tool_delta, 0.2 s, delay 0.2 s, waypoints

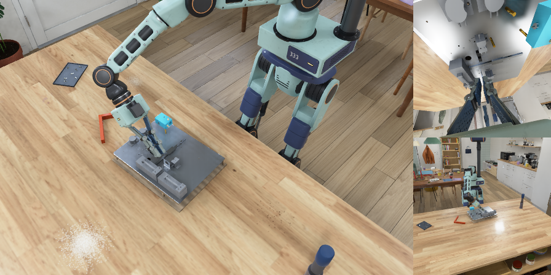R -160 901 730, 51 74 -43, 64 0 77, 7. Base. Camera 1765, 0 75 66, 100 0 0

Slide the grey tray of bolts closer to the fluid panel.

R480501474500500500501 B500500500
